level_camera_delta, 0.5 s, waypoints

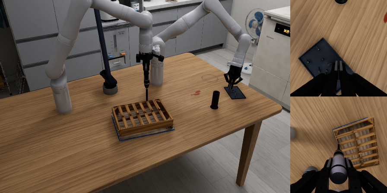R -1 704 1303, 1 100 0, -3 0 -100, 31. L 557 912 1515, -22 93 -30, -81 0 59, 2. Camera 955, -1 55 84, 100 1 0

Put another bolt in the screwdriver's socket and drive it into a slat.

R498508500500500500490 L476447482505490505498
